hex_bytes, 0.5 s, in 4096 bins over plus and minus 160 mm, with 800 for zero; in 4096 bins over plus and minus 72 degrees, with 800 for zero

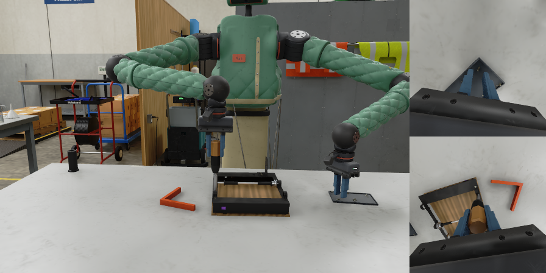R 35 285 1057, 0 100 -2, -99 0 10, 31. L 480 446 1107, 0 100 -1, -36 1 93, 22. Camera 475, 0 21 98, 100 0 0

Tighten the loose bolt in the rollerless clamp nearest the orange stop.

8037FD7E7800800800CFB800800800800800800CCE
